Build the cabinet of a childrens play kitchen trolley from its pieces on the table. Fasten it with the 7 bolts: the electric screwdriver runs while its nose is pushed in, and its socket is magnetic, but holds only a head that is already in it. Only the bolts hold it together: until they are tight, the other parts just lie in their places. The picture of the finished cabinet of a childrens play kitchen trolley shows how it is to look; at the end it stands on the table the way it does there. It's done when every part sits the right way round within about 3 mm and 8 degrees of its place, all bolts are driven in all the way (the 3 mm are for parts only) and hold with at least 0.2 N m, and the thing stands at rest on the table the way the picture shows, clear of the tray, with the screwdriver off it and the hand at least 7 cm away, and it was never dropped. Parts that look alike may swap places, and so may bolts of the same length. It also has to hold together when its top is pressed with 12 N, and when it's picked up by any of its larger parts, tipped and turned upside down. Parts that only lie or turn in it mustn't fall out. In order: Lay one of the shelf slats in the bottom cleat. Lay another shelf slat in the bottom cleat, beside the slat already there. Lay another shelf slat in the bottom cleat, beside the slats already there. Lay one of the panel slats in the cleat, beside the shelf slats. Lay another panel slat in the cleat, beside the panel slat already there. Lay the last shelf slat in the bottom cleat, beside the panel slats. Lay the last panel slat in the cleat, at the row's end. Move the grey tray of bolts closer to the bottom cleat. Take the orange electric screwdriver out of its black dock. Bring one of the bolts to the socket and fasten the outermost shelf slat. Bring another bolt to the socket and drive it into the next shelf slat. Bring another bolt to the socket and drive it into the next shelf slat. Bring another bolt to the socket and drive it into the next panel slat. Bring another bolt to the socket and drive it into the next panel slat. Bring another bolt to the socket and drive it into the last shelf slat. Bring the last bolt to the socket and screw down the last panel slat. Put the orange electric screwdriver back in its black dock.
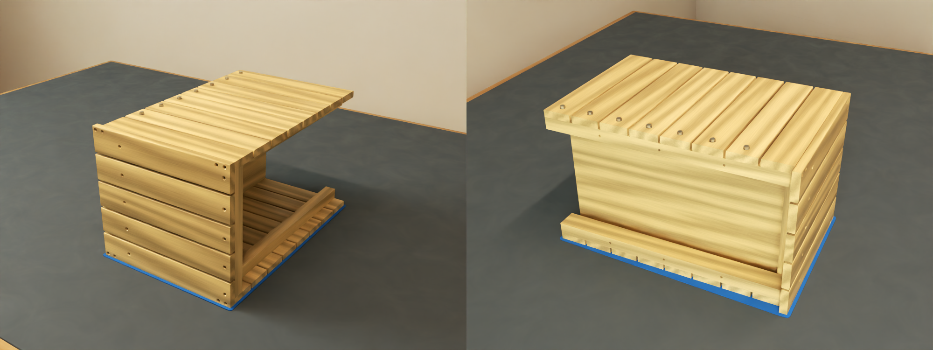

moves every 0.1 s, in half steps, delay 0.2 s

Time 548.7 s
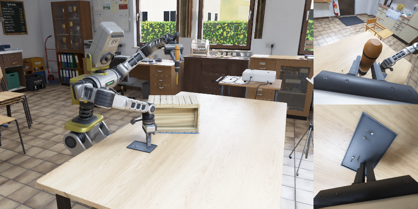C517 R488665587499600500477499597006e440583540 L532553636521551417403500476030e483547739

hold
R500500500500500500506
hold
hold
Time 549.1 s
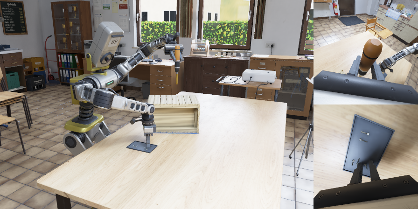C517 R488666586499600500490499599020e440584539 L532553636521551417403500476030e483547739

hold
hold
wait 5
R500496500
R503490501500500500503
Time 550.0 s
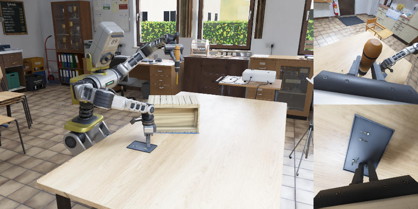C517 R488666586499600500490499599014e440584539 L532553636521551417403500476030e483547739

R512480502
R523472503500500500493
R532470504
R536472504500500500494
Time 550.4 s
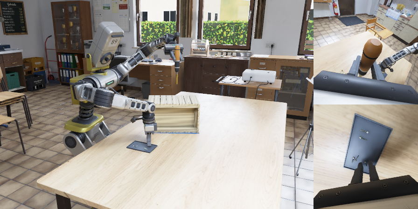C517 R490663586499600500490499599017e440583540 L532553636521551417403500476030e483547739

R531480502
R522488502
R511494500
hold
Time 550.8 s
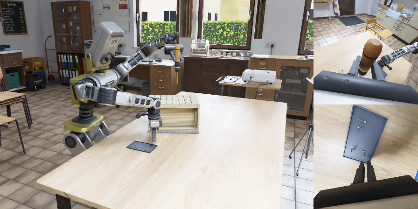C517 R496657587499600501490499599008e443581543 L532553636521551417403500476030e483547739

R500500500
hold
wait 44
R497504499
R494510500
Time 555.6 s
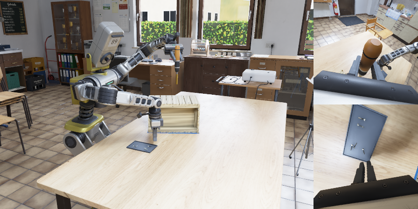C517 R497657587499600501490499599008e444581543 L532553636521551417403500476030e483547739

R485518500
R478526498500498500500
R475530497
R480530498e493506494
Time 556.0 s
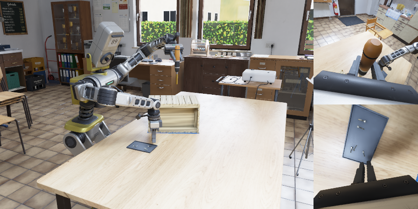C517 R495660587499600500489499599008e444582543 L532553636521551417403500476030e483547739

R487524499
R496516500
R497510499
R500506500
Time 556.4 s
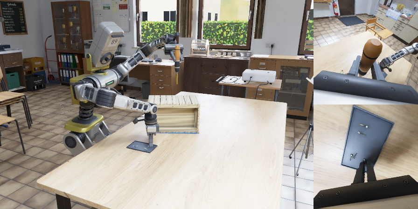C517 R492666587499600501489499599008e442583541 L532553636521551417403500476030e483547739

R500502500
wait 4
R500502500500500500492
hold
hold
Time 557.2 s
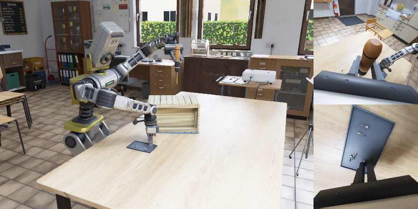C517 R491666586499600500489499599008e442584541 L532553636521551417403500476030e483547739

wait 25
R500498500
R500492500
R502482504501504497500
R504474509506512493500
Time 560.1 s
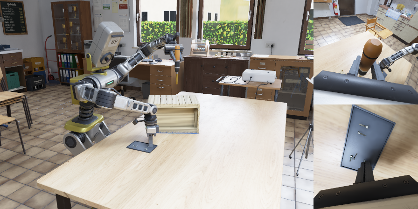C517 R491666586499600500489499599002e442584541 L532553636521551417403500476030e483547739

R511470521513528488500
R520468533522544485500
R529468544531556481500
R534470551539566480500
